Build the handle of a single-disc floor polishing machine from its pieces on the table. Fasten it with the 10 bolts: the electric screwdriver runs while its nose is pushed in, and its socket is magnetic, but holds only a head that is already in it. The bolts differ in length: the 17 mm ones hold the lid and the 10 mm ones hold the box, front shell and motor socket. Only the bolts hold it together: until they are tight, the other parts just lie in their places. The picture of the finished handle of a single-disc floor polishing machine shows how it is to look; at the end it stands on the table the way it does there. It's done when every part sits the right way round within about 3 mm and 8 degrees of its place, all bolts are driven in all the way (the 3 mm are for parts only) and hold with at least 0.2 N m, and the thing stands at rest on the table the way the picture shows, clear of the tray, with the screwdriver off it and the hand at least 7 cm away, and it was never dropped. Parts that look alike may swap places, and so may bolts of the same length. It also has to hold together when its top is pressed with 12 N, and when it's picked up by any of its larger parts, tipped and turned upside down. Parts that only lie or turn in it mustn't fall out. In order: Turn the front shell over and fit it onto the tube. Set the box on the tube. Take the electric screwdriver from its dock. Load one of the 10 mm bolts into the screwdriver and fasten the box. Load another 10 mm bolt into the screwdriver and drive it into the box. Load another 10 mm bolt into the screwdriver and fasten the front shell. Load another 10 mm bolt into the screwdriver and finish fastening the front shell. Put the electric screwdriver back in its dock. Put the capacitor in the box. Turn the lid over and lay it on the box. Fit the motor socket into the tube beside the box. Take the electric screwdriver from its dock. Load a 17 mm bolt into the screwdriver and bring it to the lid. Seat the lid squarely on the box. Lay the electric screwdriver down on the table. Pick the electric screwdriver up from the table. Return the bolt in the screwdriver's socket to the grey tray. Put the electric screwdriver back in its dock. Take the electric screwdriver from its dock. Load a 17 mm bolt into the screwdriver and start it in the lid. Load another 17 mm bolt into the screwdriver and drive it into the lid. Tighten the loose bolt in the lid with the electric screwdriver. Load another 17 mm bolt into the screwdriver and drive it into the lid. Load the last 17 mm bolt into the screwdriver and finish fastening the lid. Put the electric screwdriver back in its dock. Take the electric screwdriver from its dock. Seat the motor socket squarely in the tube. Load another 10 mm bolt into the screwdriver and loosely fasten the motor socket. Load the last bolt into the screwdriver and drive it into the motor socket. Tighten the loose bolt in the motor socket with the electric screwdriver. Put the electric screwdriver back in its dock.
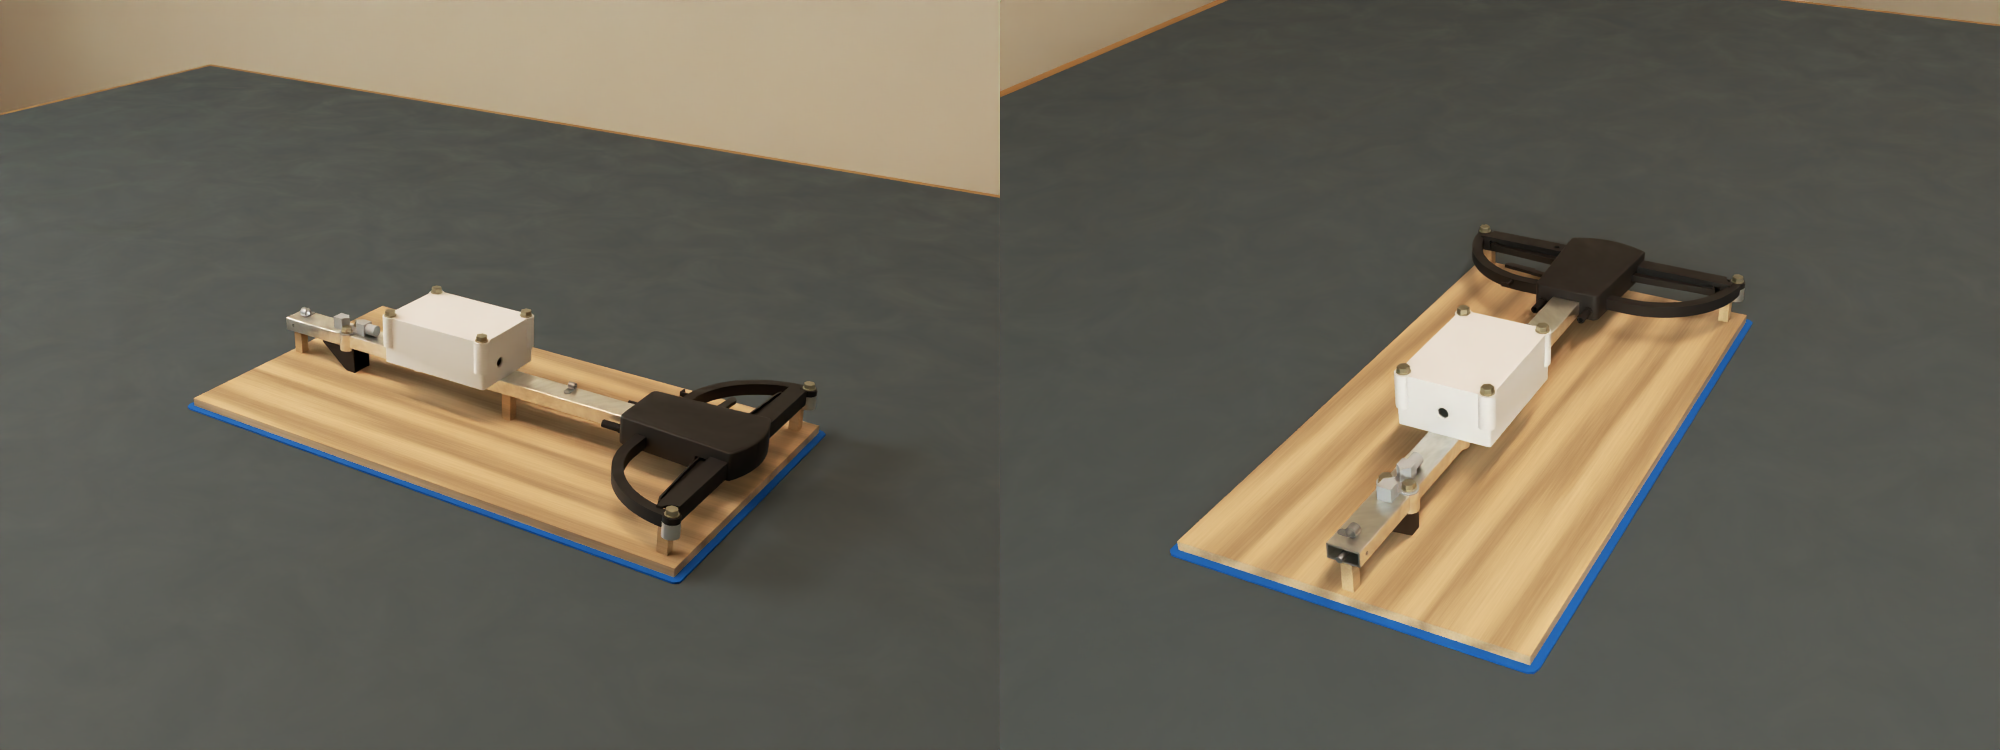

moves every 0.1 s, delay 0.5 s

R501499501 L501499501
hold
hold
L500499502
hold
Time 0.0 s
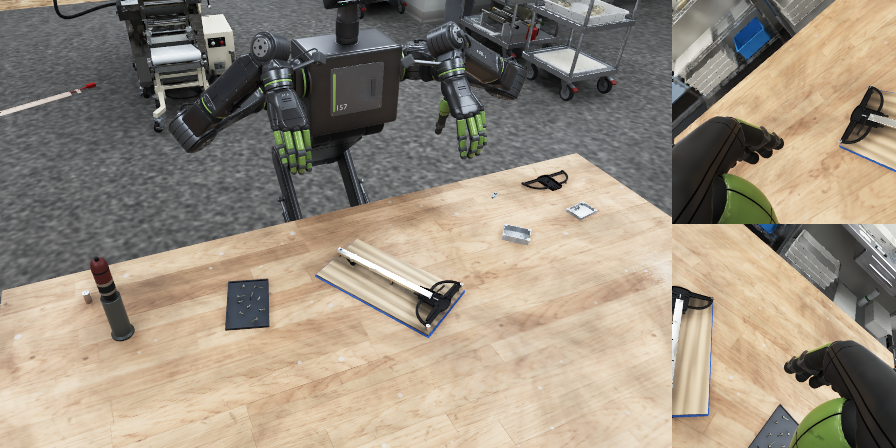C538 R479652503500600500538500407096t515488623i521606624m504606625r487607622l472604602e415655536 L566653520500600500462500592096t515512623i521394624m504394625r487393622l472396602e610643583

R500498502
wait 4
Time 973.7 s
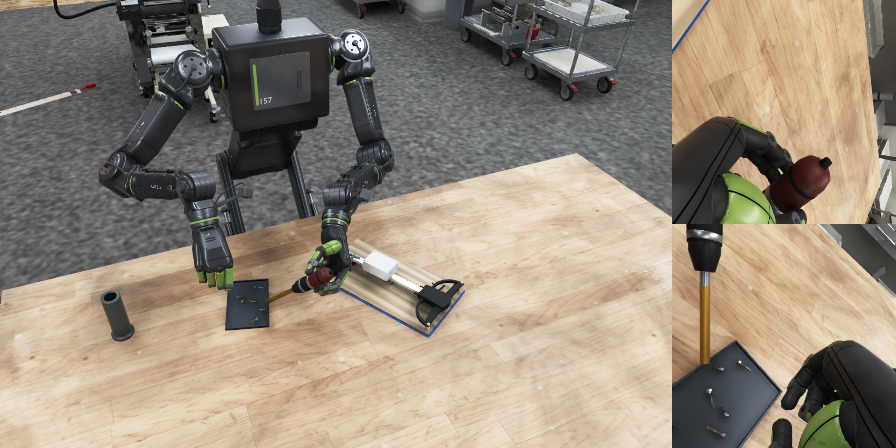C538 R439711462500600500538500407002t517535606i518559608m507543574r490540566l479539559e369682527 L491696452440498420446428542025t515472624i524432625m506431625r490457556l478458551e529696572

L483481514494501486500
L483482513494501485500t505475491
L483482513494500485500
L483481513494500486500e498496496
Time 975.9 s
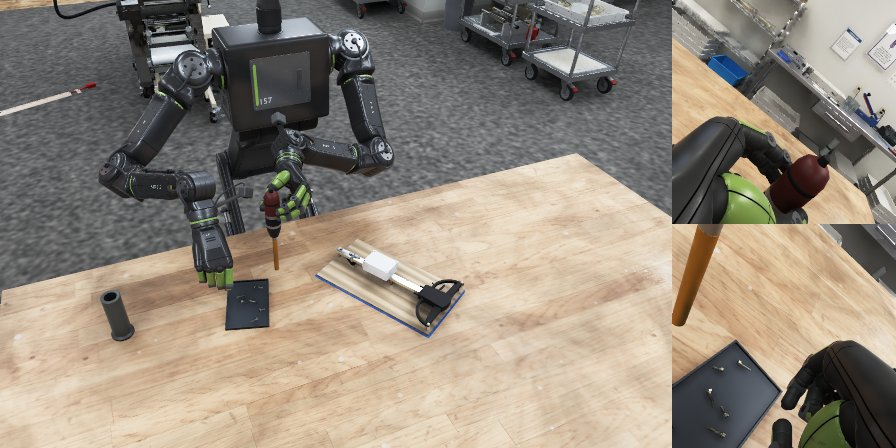C538 R439711462500600500538500407002t517535606i518559608m507543574r490540566l479539559e370682527 L467667472447521418416504555025t516472624i523432625m506432625r490457556l478458551e526691566

hold
Lt502475491
hold
hold
hold
Li499512497
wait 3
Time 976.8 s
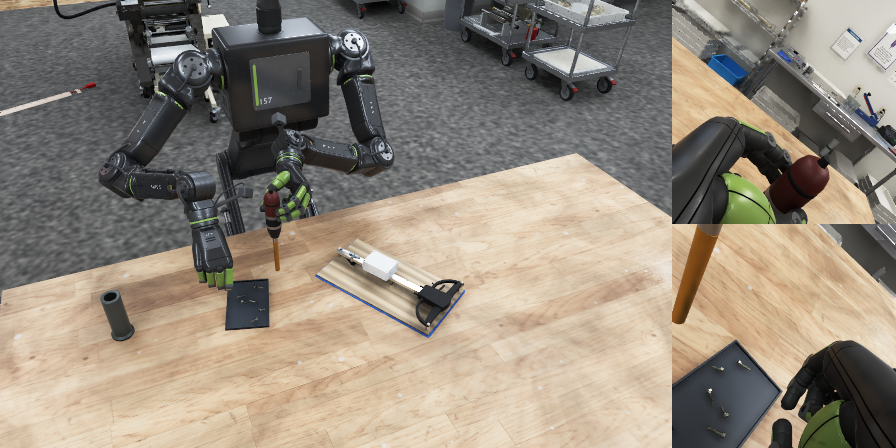C538 R439711462500600500538500407002t517535606i518559608m507543574r490540566l479539559e369682527 L468667472447521418416504555025t515472624i523432625m506432625r490457556l478458551e526691566

Lt503475491
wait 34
Lt504475491
hold
Li499513496
Lt503475491
hold
hold
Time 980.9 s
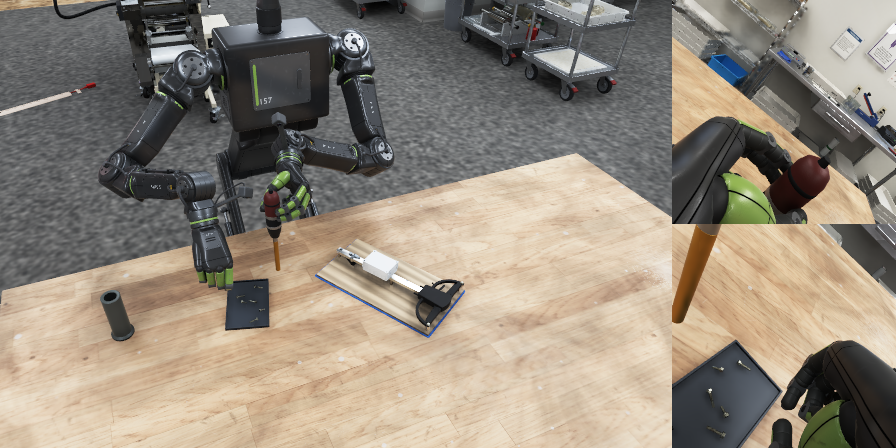C538 R439711462500600500538500407002t517535606i518559608m507543574r490540566l479539559e369682527 L468667472447521418416504555025t515472624i523432625m506431625r490457556l478458551e526691566

hold
hold
hold
hold
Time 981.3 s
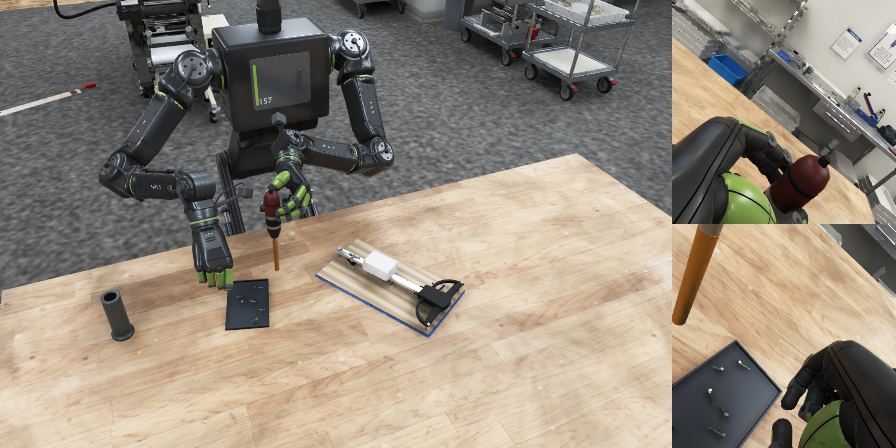C538 R439711462500600500538500407002t517535606i518559608m507543574r490540566l479539559e369682527 L468667472447521418416504555025t516472624i524432625m506432625r490457556l478458551e526691566

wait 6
R500495501
R499488501 Lt502474491
R499477500
R501465501
R502462501
R501469501
R500481501 Lt504474491
R500491502
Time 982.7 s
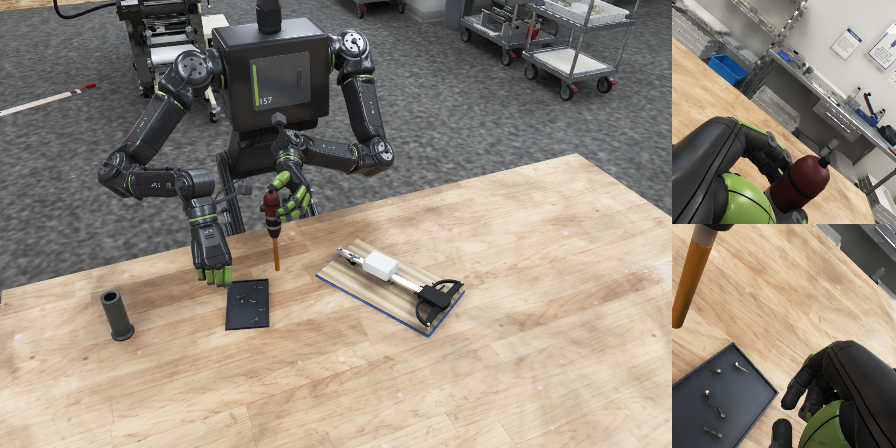C538 R439706462500600500538500407002t517535606i518559608m507543574r490540566l479539559e370681526 L467667472447521418416504555025t515472624i524433625m506431625r490457556l478458551e526691566

hold
hold
hold
B500499498
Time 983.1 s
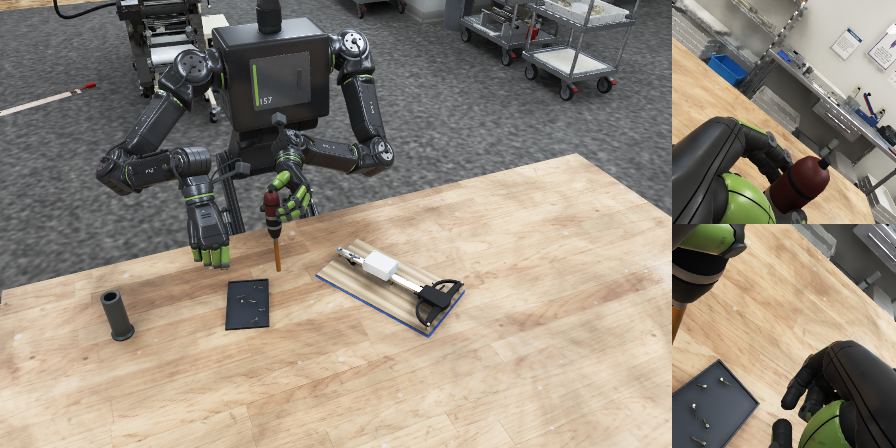C538 R439694462500600500538500407002t517535606i518559608m507543574r490540566l479539559e371677522 L468667472447521418416504555025t515472624i524433625m506432625r490457556l478458551e526691566

B501495488
B502488472
B503481456
B503475443
B503471435
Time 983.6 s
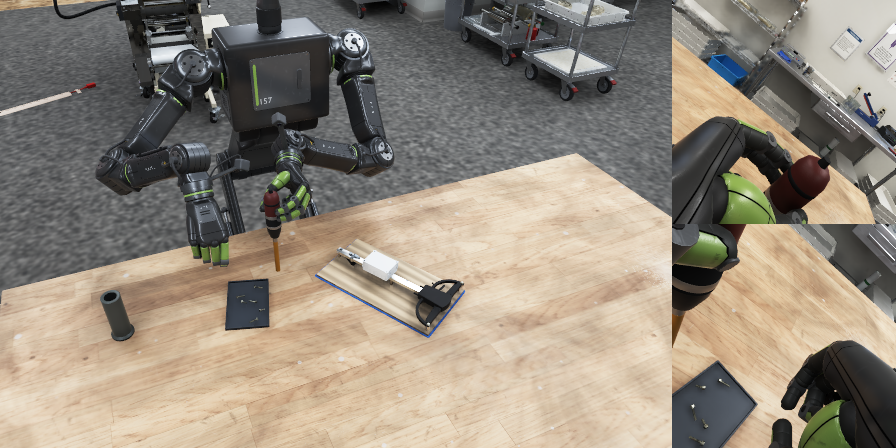C538 R439693462500600500538500407002t517535606i518559608m507543574r490540566l479539559e371676522 L467667472447521418416504555025t515472624i524433625m506432625r490457556l478458551e526691566

B503470433
B503473437
B503477445
B503482457
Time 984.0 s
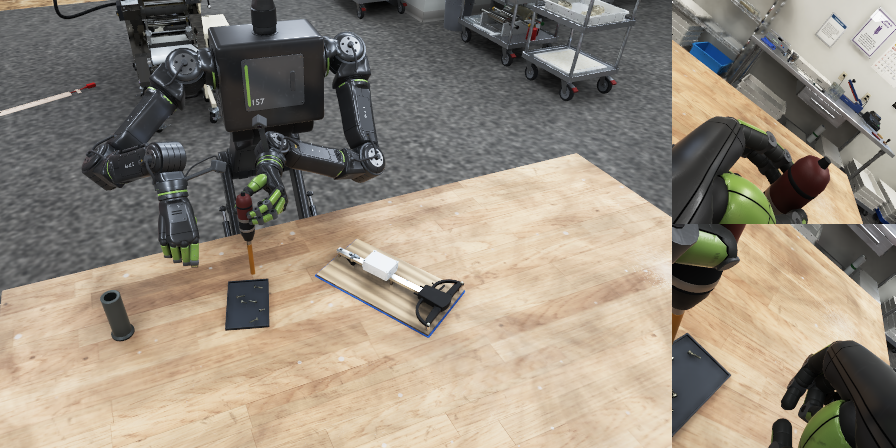C538 R410694461500600500524500403002t517535606i518559608m507543574r490540566l479539559e354676529 L439667467436521426425504566025t515472624i524433625m506432625r490457556l478458551e514691554

B502488473
Li498512497
hold
hold
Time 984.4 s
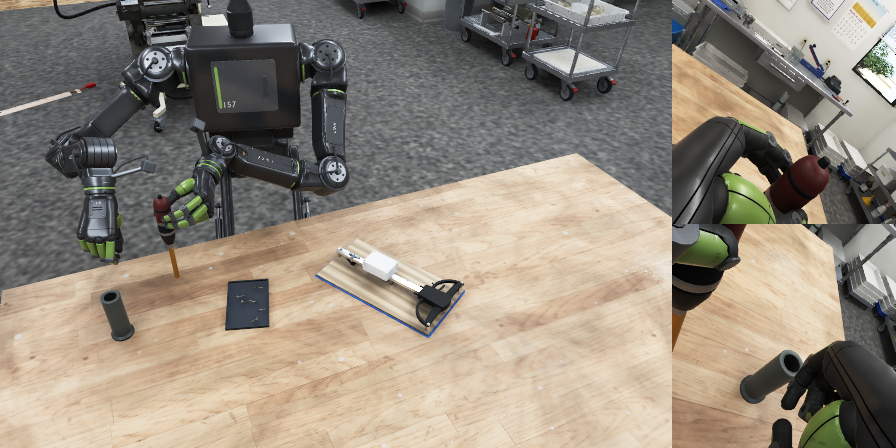C538 R376694466500600500508500400002t517535606i518559608m507543574r490540566l479539559e330676544 L406667467425521437437504577025t515472624i524433625m506432625r490457556l478458551e491691539

Lm500512496
hold
hold
hold
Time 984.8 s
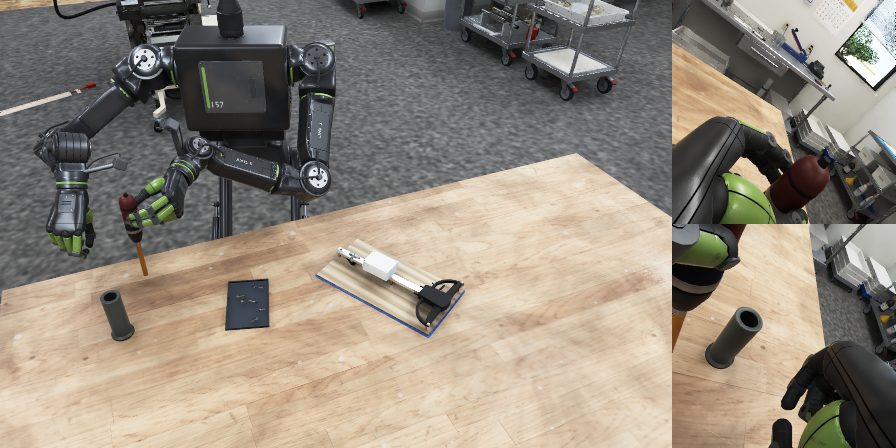C538 R367693468500600500503500400002t517535606i518559608m507543574r490540566l479539559e324676548 L398667467422521441440504580025t515472624i523432625m506432625r490457556l478458551e485691536

hold
hold
hold
hold
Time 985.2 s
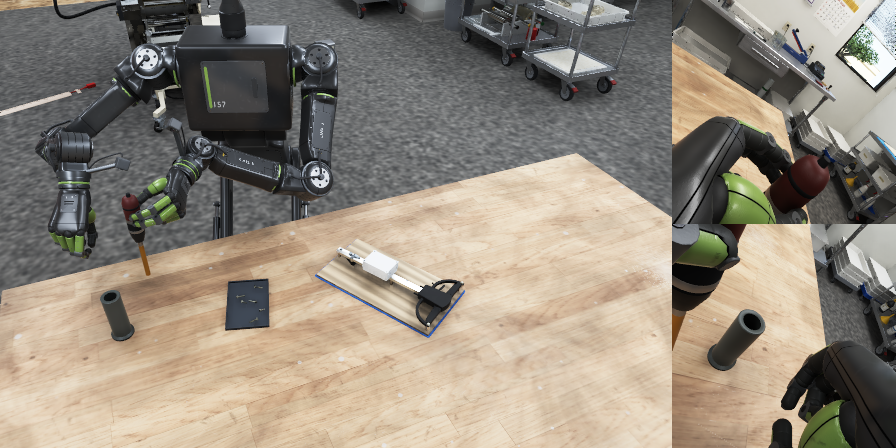C538 R367694468500600500503500400002t517535606i518559608m507543574r490540566l479539559e324676548 L397667467422521441440504580025t515472624i523432625m507431625r490457556l478458551e485691536

hold
hold
hold
hold
